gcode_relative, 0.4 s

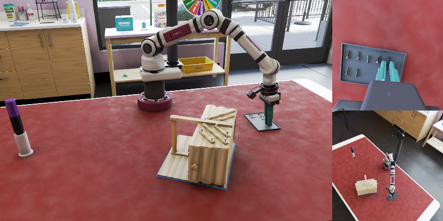R 312 428 17, -1 14 -99, 100 5 0, 6. Camera 1202 -152 570, -88 15 -45, 18 98 -2

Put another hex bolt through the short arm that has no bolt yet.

G91 G1 X11.8 Y-21.3 Z56.5 A-8.2 B-4.9 C10.7 S0.0
